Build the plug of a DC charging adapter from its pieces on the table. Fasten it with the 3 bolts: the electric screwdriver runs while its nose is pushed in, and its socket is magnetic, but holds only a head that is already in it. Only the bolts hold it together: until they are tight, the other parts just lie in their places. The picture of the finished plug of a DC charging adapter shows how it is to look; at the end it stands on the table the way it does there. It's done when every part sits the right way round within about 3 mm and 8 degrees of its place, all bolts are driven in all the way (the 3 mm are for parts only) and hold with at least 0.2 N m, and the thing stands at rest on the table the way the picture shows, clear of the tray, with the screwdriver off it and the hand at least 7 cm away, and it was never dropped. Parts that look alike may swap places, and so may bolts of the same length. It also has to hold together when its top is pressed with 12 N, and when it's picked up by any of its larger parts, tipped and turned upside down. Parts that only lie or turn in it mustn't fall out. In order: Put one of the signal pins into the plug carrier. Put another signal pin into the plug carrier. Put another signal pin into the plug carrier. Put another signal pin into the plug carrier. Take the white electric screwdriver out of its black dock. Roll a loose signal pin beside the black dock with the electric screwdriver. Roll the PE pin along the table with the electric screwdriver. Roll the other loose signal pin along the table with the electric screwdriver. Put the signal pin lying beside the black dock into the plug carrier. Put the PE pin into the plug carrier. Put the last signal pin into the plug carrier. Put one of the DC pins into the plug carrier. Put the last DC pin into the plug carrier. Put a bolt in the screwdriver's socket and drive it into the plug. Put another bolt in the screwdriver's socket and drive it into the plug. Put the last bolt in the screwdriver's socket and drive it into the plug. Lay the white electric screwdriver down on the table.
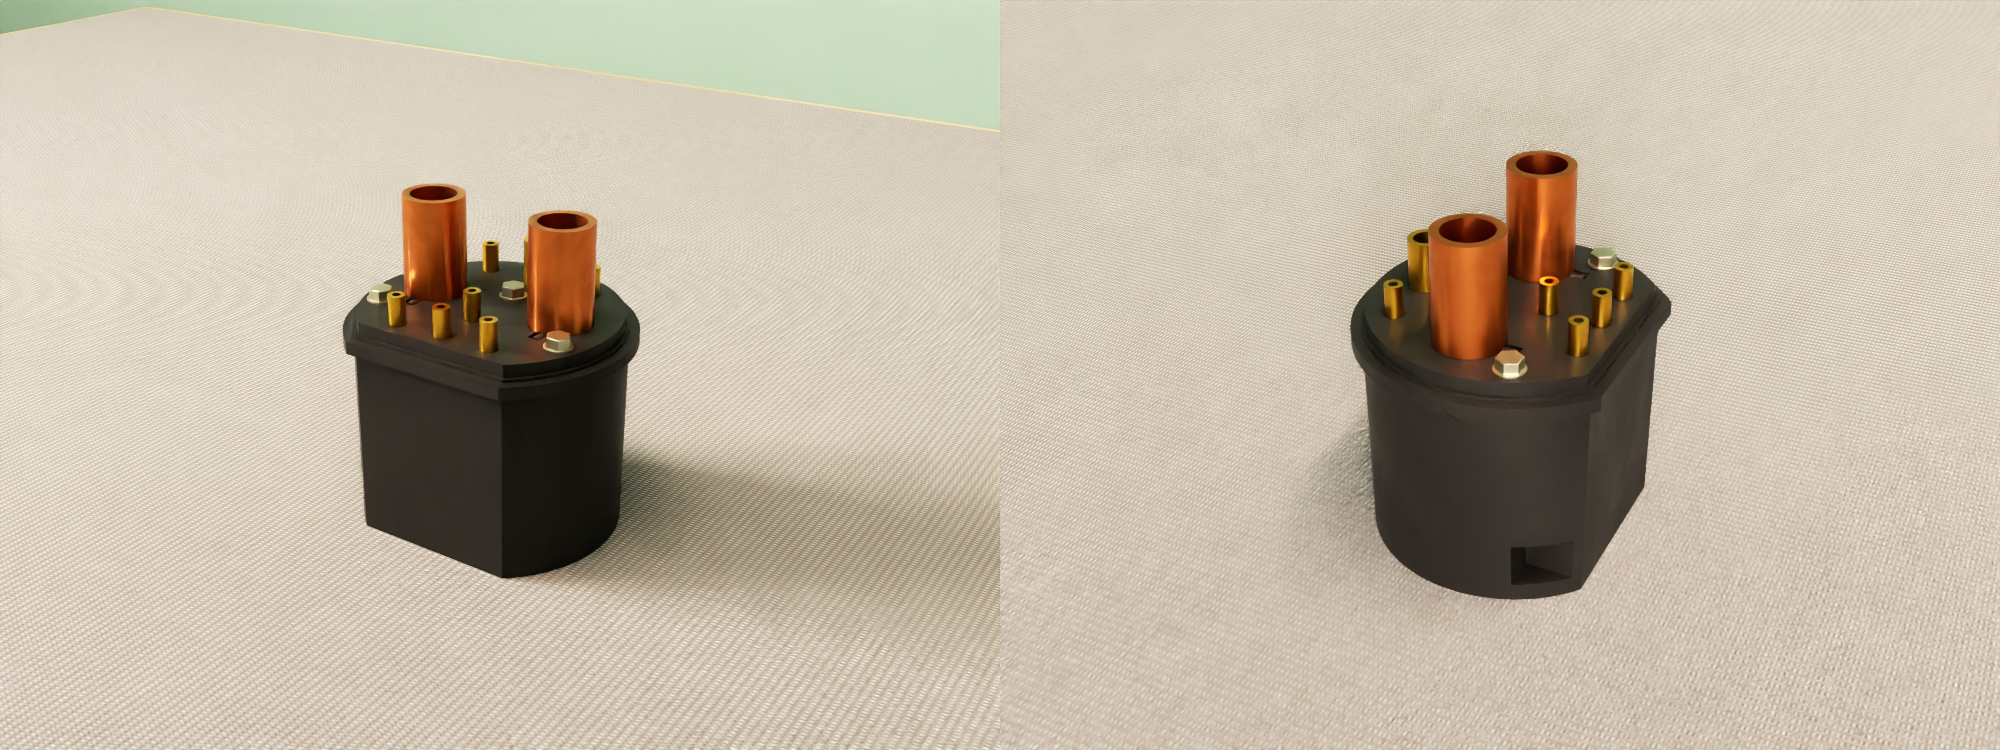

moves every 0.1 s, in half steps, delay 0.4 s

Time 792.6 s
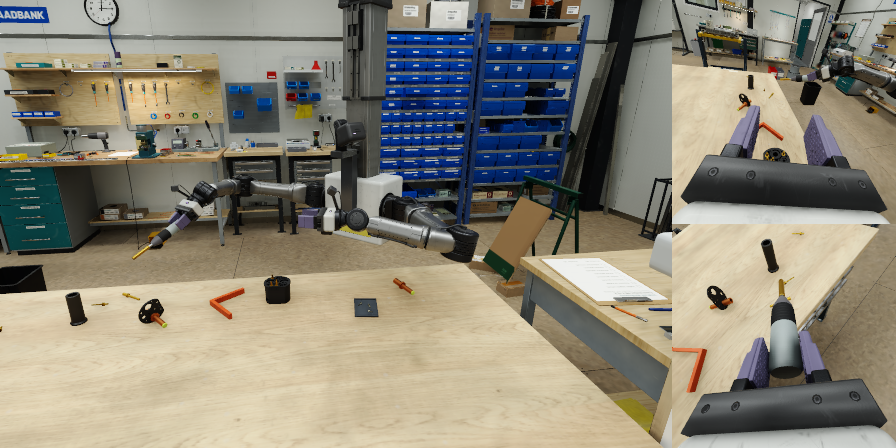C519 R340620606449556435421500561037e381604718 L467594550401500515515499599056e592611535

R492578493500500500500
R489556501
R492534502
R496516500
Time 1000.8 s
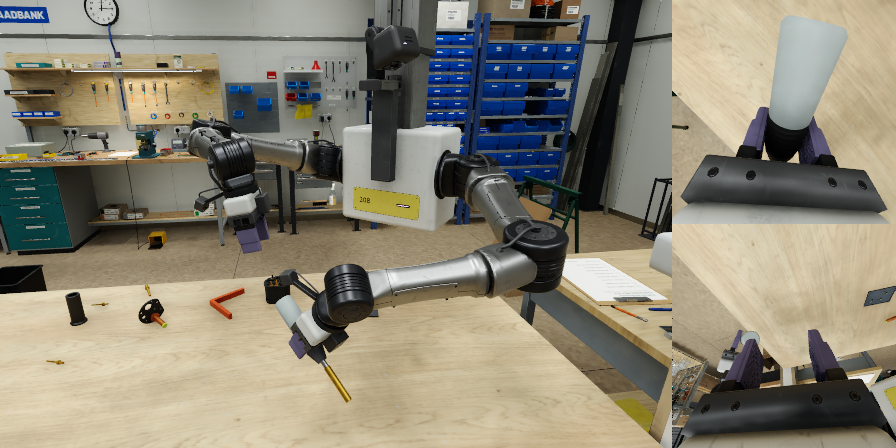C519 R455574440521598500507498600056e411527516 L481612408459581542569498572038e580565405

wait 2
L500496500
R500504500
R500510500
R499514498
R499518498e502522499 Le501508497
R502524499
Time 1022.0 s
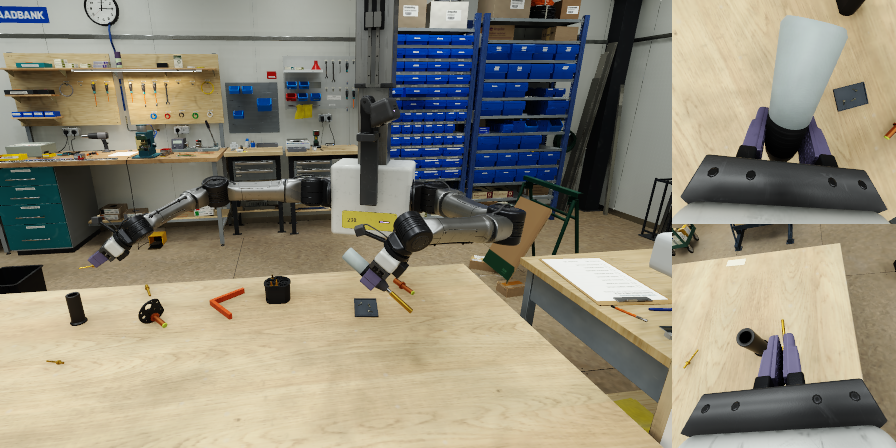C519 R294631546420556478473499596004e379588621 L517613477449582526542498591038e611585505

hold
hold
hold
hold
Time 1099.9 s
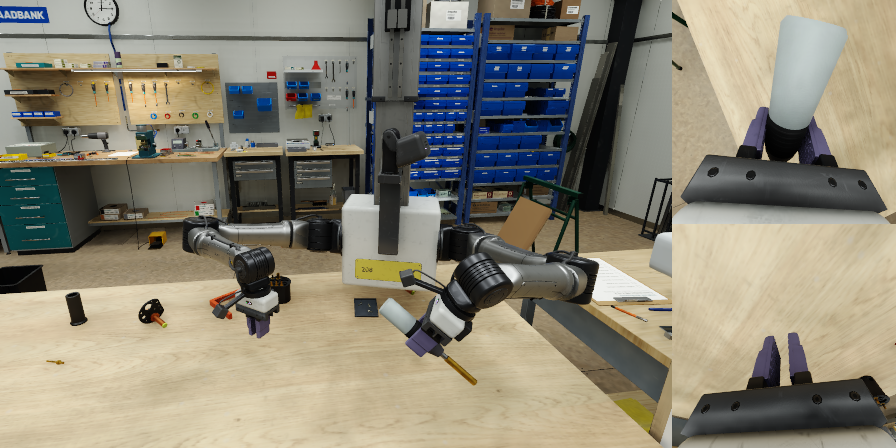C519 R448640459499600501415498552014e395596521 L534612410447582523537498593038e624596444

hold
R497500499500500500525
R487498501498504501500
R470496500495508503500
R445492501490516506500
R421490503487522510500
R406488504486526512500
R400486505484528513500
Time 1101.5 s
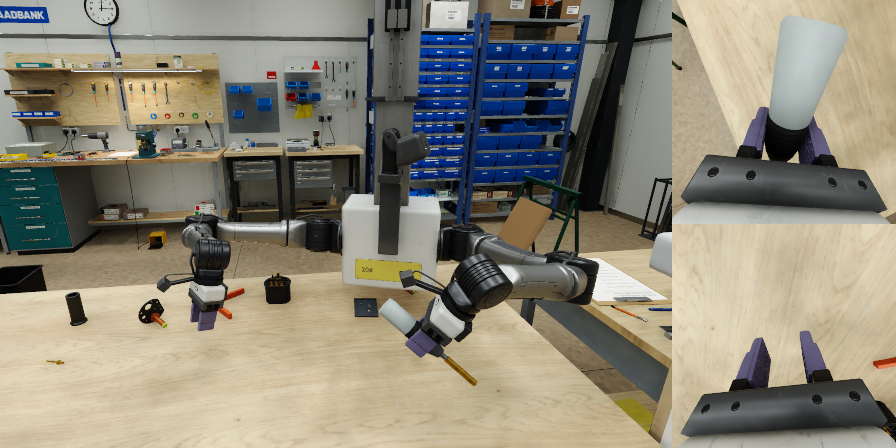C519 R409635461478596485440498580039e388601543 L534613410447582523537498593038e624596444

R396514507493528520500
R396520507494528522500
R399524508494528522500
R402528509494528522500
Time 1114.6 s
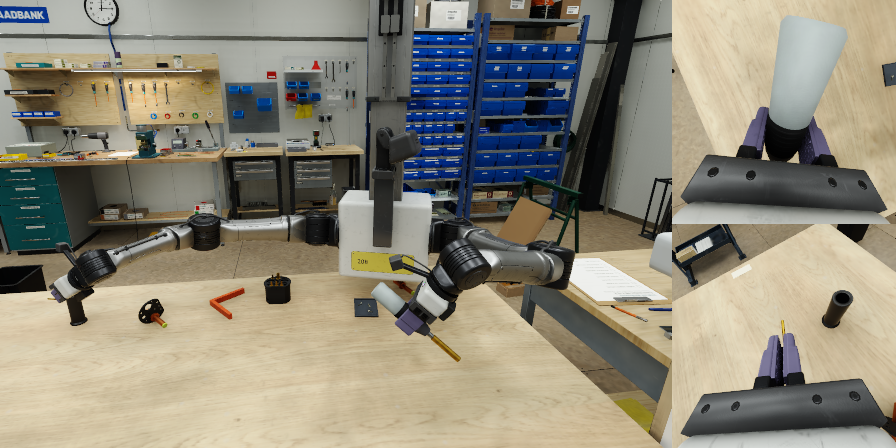C519 R304630492421557523527499596004e390603545 L531612430447582523537498593038e621596462

B434477500
B434478500
B435478500
B437478500
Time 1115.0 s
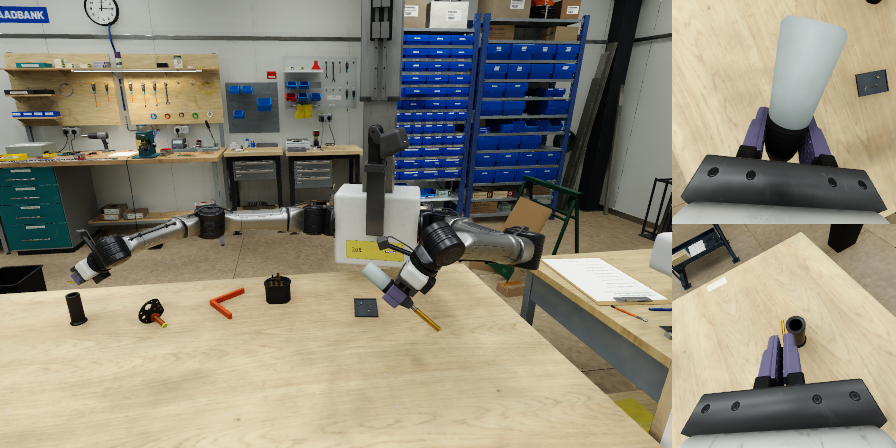C519 R300630519421557523527499596004e386603571 L527612458447582523537498593038e618596489

B440479501
B445481500
B450483500
B456485500
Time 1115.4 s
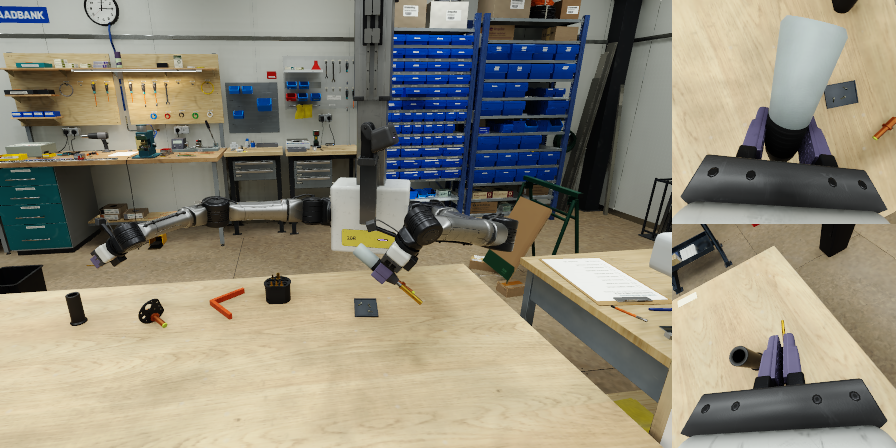C519 R296630549421557523527499596004e382603602 L524613488447582523537498593038e613596519

B463487500
B471490500
B479493500
B487495500
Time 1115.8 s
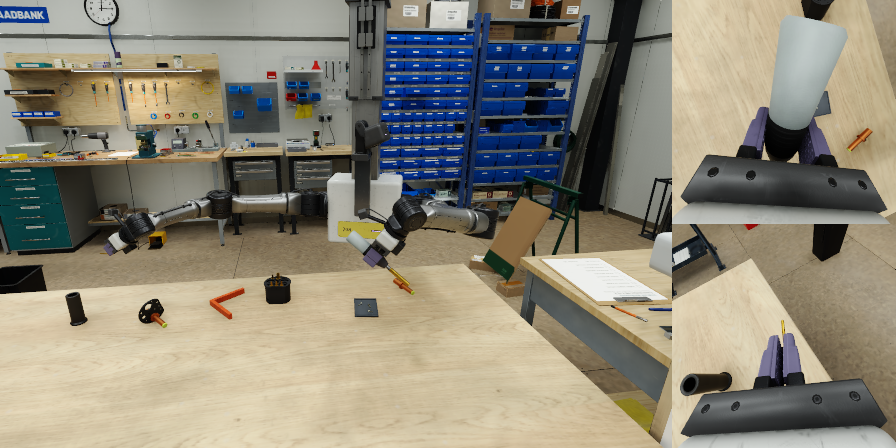C519 R293630574421557523527499596004e379603627 L520613513447582523537498593038e610596544

hold
hold
hold
hold
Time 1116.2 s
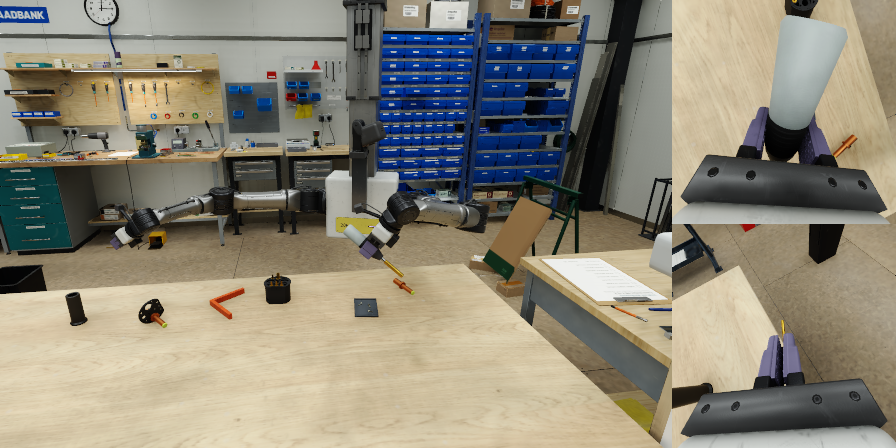C519 R291630586421557523527499596004e377603641 L519613525447582523537498593038e608596558

hold
hold
hold
hold
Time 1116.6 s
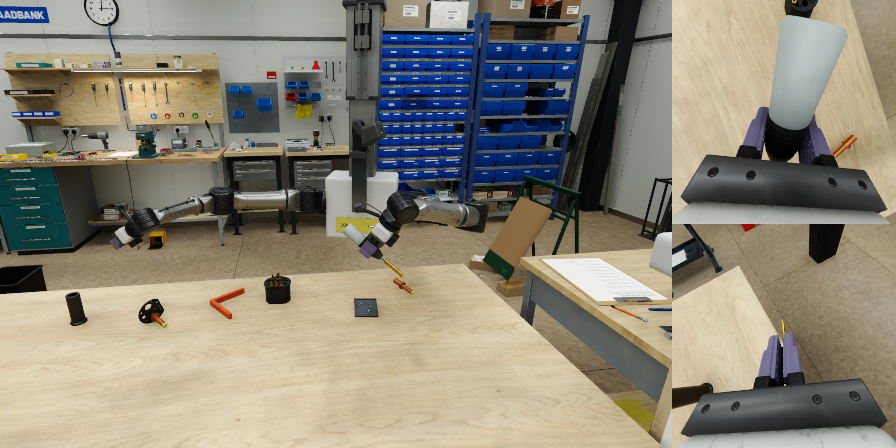C519 R291630585421557523527499596004e376603642 L519612524447582523537498593038e608596560

hold
hold
hold
hold
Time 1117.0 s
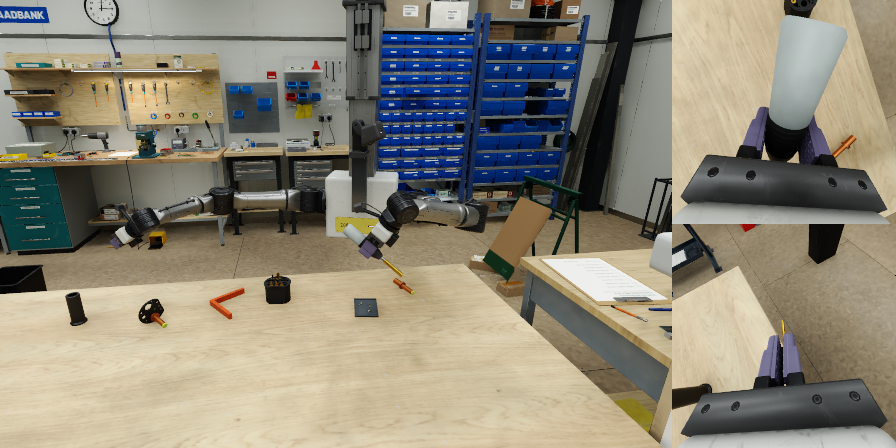C519 R291630586421557523527499596004e376603642 L518613525447582523537498593038e608596560

hold
hold
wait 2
R509500500499500498500
R524500498499502494500
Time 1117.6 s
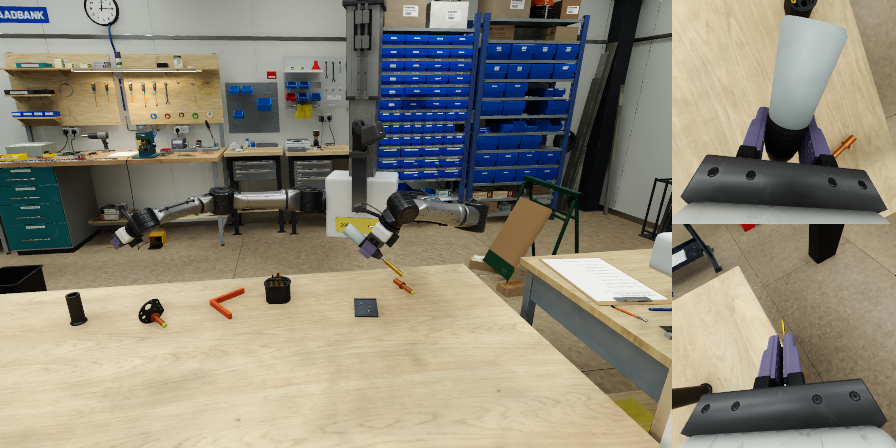C519 R291630586421557523527499596004e376603642 L519613525447582523537498593038e608596560

R547500499497504486500
R572500498495506478500
R590500498492506473500
R601500496491508468500
R603502495490508466500
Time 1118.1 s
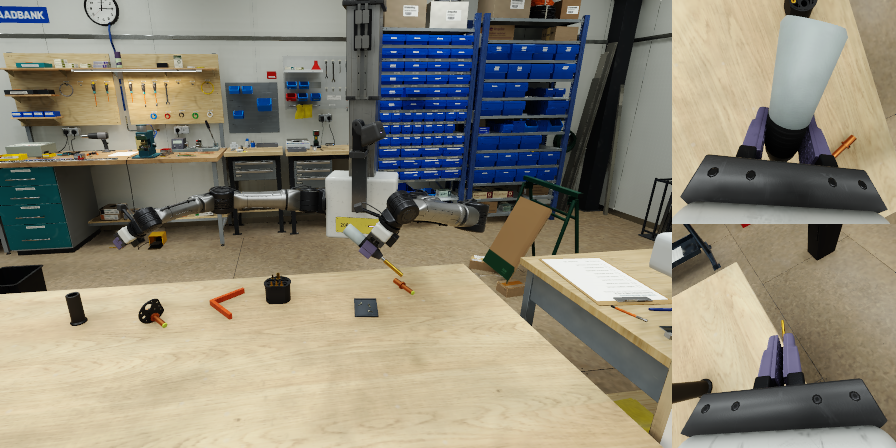C519 R295630586423559523528499596004e376602644 L519613525447582523537498593038e608596560

R604502494490508466500
R604502494491508468500e498494517
R604502494490508469500
R604500494489508467500
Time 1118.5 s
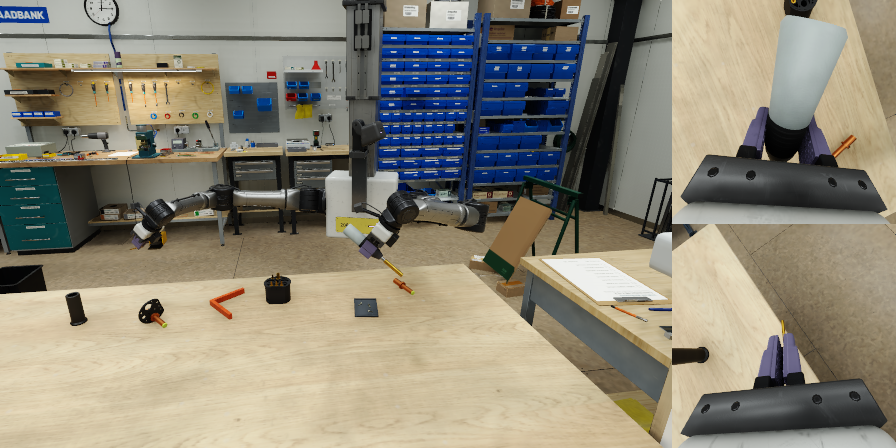C519 R315630585437575522532499595004e374602651 L519613525447582523537498593038e608596560

R604498494489508467500
R604496494489508467500
R604496494487508468500
R605498492487508468500e499496510
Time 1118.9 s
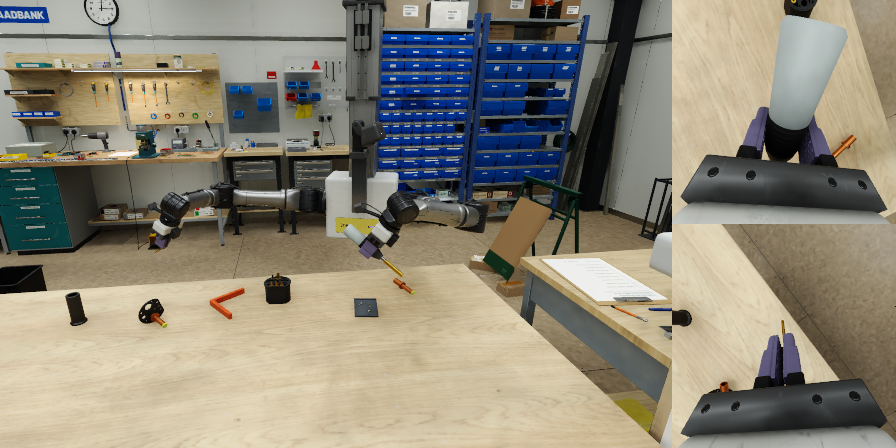C519 R337630584457588518537499593004e373601655 L519613525447582523537498593038e608596560

R604498490487508468500
R606498489487510468500
R609502490487514468500
R607500491486518471500
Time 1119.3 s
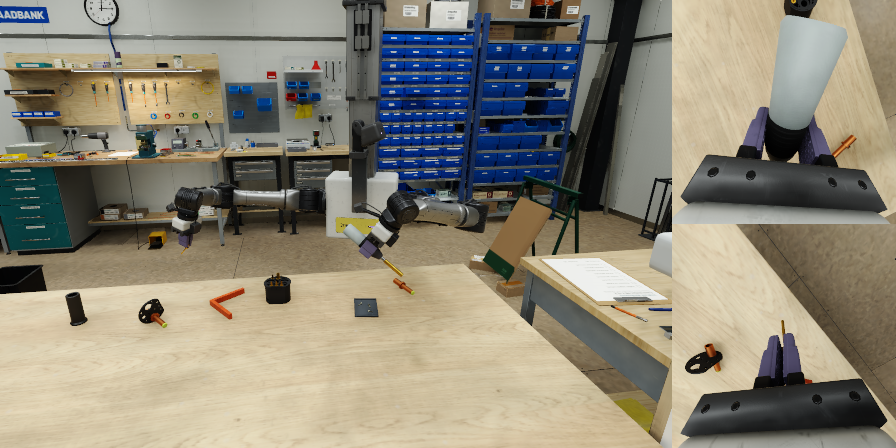C519 R360629582479597511542499591004e373602658 L519612525447582523537498593038e608596560

R602496489484520472500
R594498489484524475500
R588500490486528478500e499498507
R585502492488532482500
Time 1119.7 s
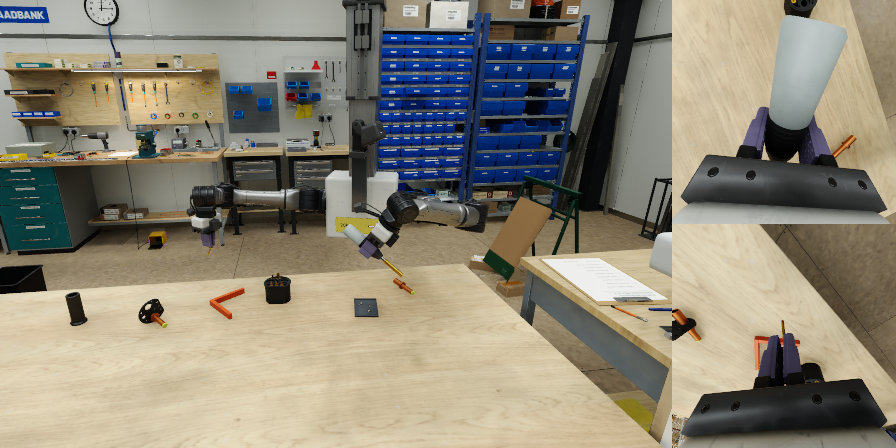C519 R383629580501600501549499587004e373602659 L519613525447582523537498593038e608596560

R578502493487534484500
R571504492488536486500
R563504490489536488500
R559506490491536491500
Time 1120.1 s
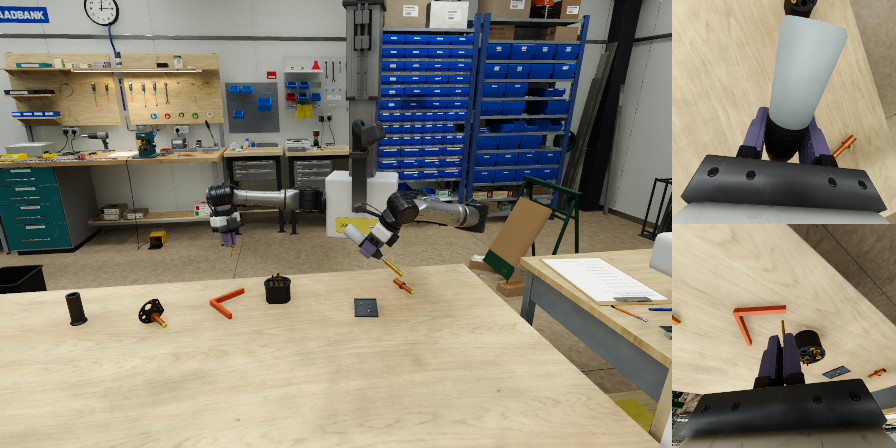C519 R403628577515598488565499576004e373602660 L519613525447582523537498593038e608596560

R555506492490536494500
R549506493491536496500
R544506493493536495500
R541506495494538497500
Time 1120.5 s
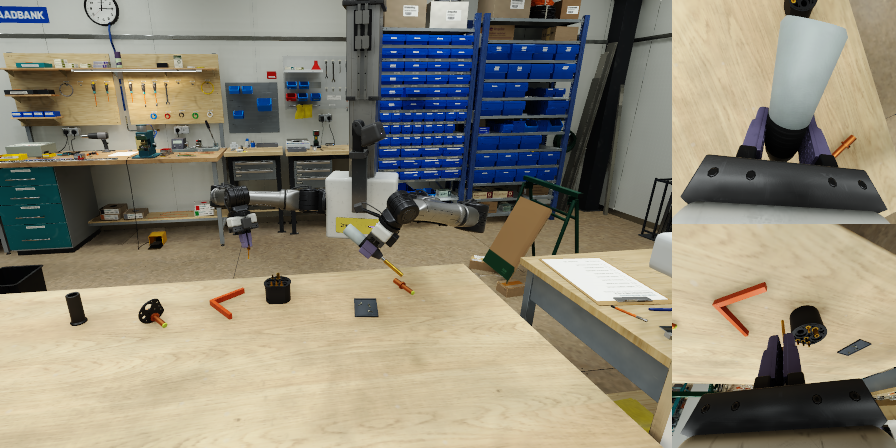C519 R417629576519595475582498557004e373603659 L519613525447582523537498593038e608596560

R539506496495538498500e506486474
R539508496495538498500
R539506496495536498500
R537508497495536498500
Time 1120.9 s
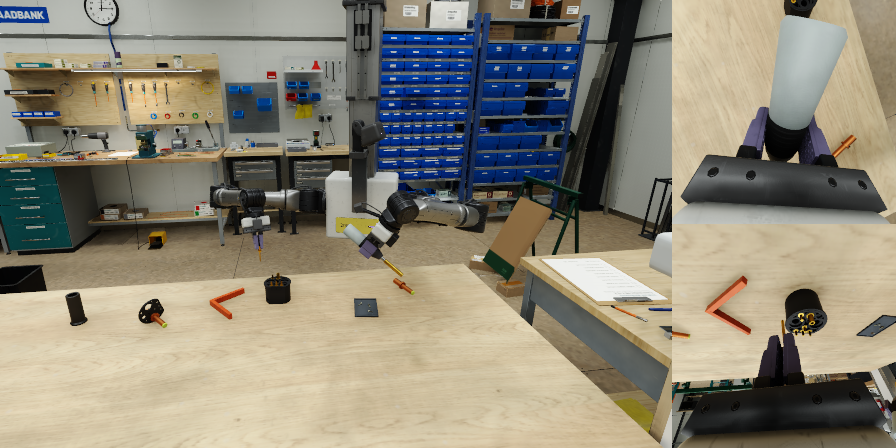C519 R427631574513593465595499532004e373602656 L519613525447582523537498593038e608596560

R535504497496538500500
R535506497496538500500
R537506497496538500500
R537508497494538501500
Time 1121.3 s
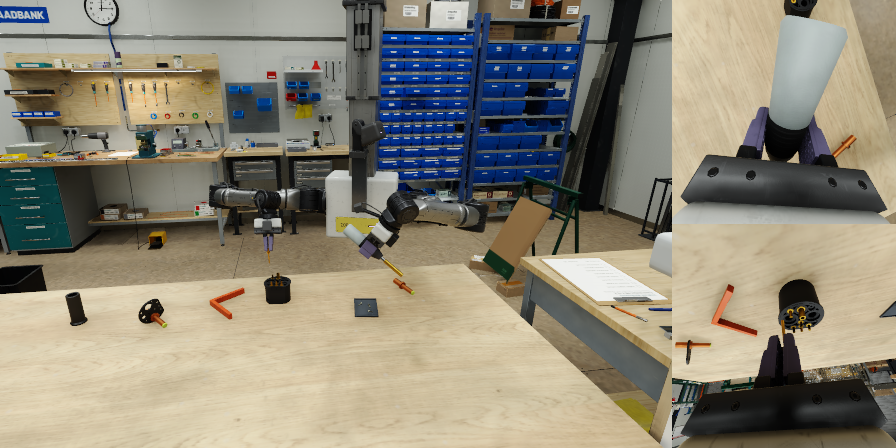C519 R435632573503591459600499505004e375599649 L519613525447582523537498593038e608596560

R537506496494538501500e530478440
R535504497497536502500
R535504497497536502500
R530506497497530502500
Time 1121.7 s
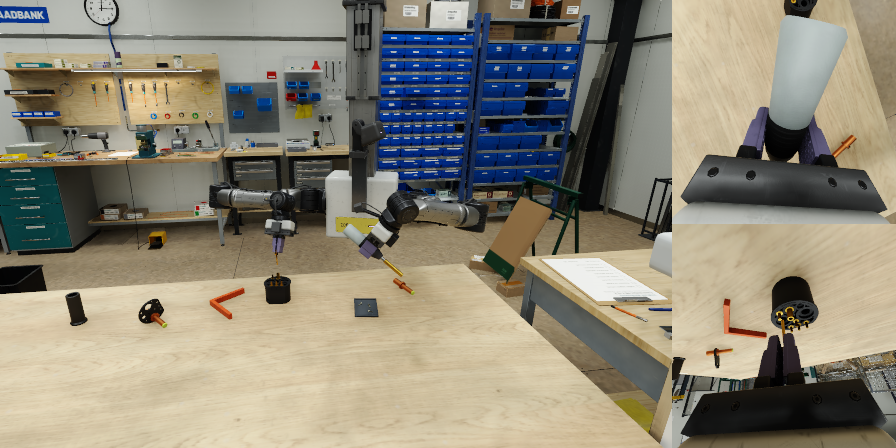C519 R443633573491589456597498476004e378597638 L518613525447582523537498593038e608596560

R521504497497522502500
R508502498498512501500
R502500499
hold
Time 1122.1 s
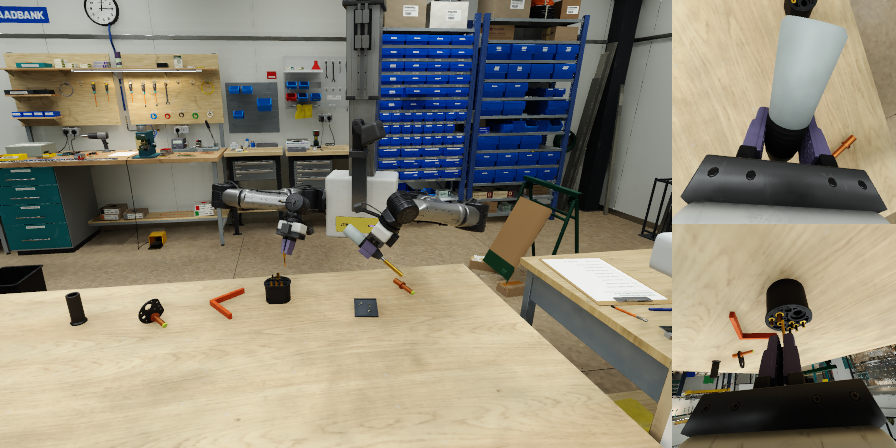C519 R450635572478588457587499451004e385593625 L518613525447582523537498593038e608596560

hold
hold
hold
hold
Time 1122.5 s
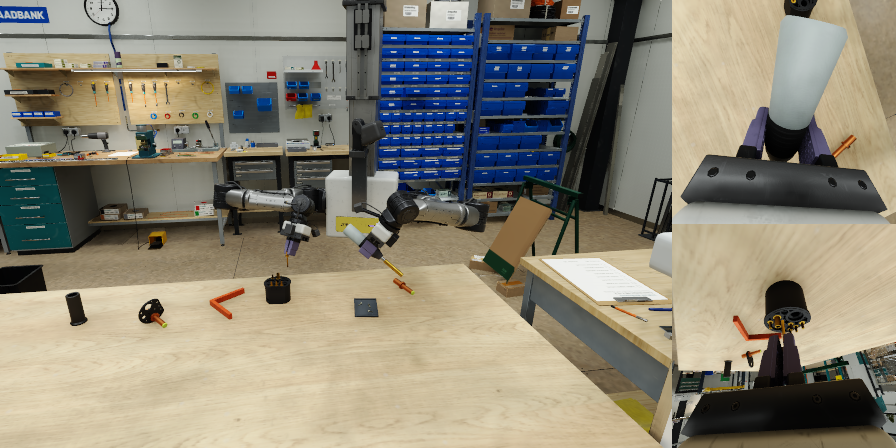C519 R452635572474587458583499445004e389592620 L518613525447582523537498593038e608596560

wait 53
R499502498
R495508491
R491514484
R487522477
R485526474498500501500
R489524481
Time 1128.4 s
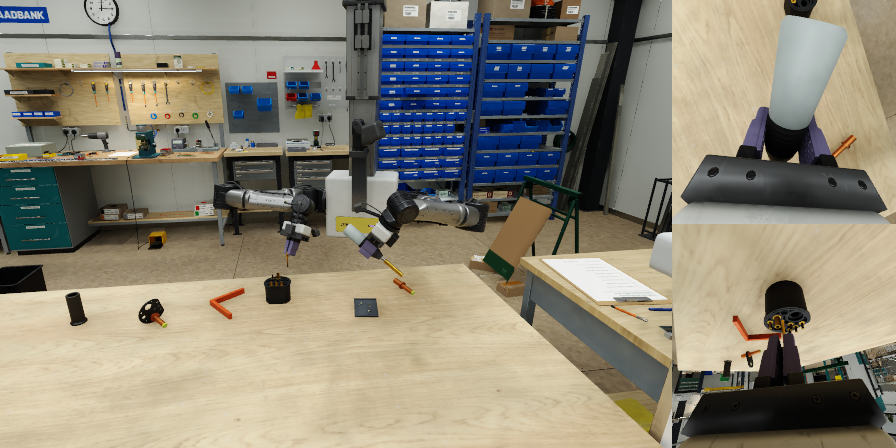C519 R452635572474587458583499445004e389592619 L519613525447582523537498593038e608596560

R495520491
R498518497
R499514498
hold
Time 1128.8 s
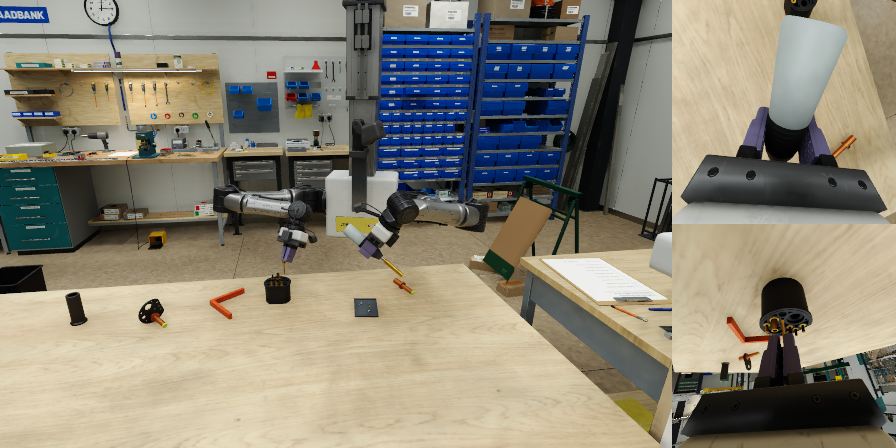C519 R449640567473587458583499445004e388596619 L519613525447582523537498593038e608596560

hold
hold
hold
hold
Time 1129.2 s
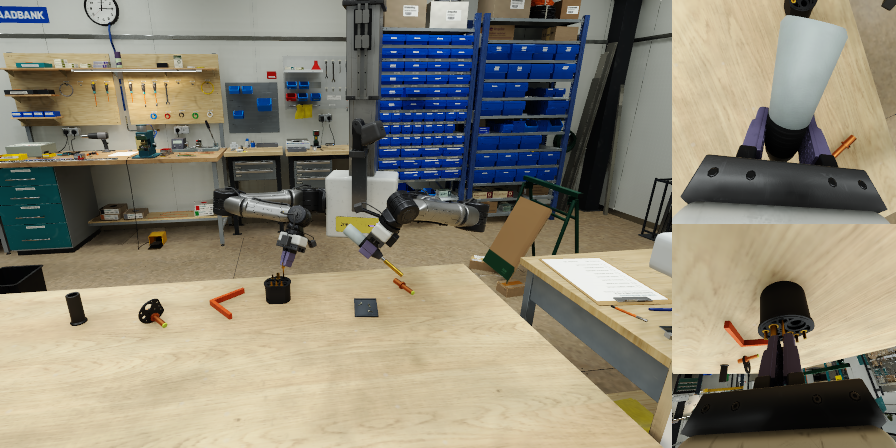C519 R449644567473587458583499445004e388598619 L519613525447582523537498593038e608596560

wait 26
R500502500503500501500
hold
R500502500
hold
hold
hold
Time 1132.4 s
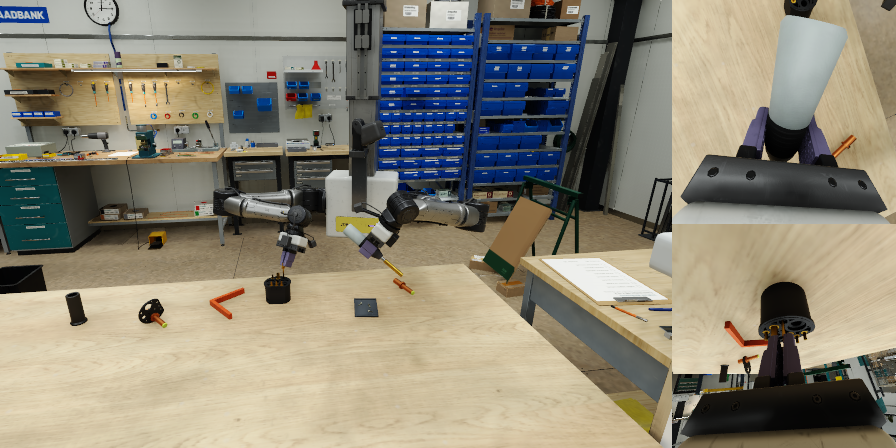C519 R449644567473587459583499445004e388598619 L519613525447582523537498593038e608596560

hold
hold
R502500499
hold
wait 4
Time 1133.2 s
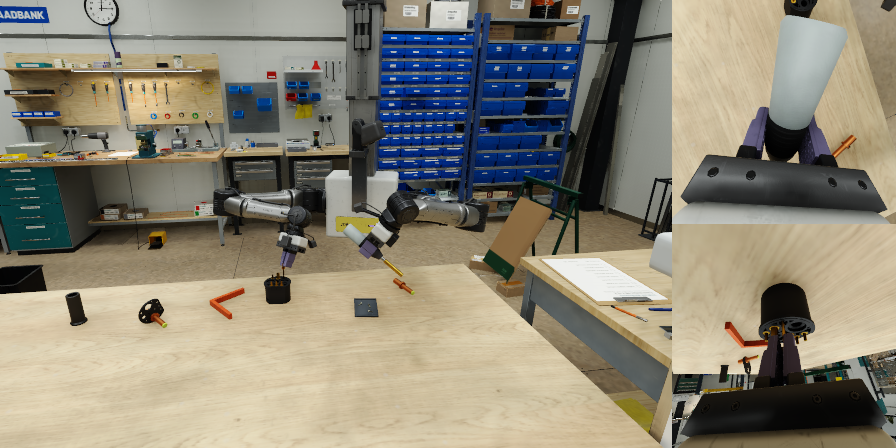C519 R449644567473587459583499445004e388598619 L519613525447582523537498593038e608596560

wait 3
R501502497
R502506499
R500508500
R500510500
R502512499e502498499
R502510499
R500510500
R500510500
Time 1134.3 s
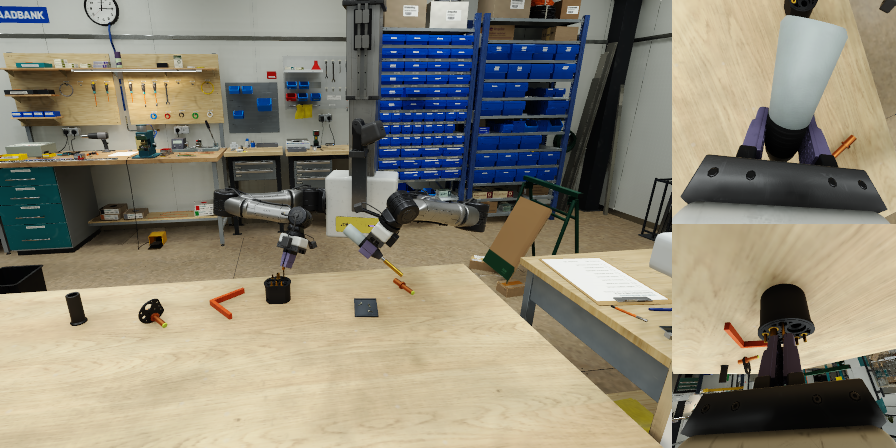C519 R449645567473587459583500445004e388599619 L518612525447582523537498593038e608596560

R500510500
R499510498
R499510498
R500510500
